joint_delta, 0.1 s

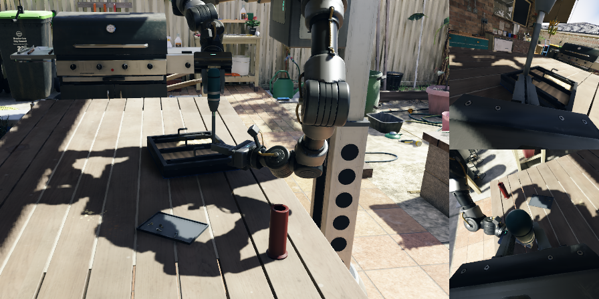R joints 82 -5 -104 105 -28 -22 -85, 353 240 285, 0 76 -64, 100 0 0, 36. L joints 12 50 -103 95 69 18 -137, 345 245 109, 81 -58 1, -58 -81 0, 2. Torso joints 850. Base. Camera 407 1458 543, -7 -94 -34, -100 7 2

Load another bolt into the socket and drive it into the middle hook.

R499502499504503495497490 L500500500500499500499503 B500500500
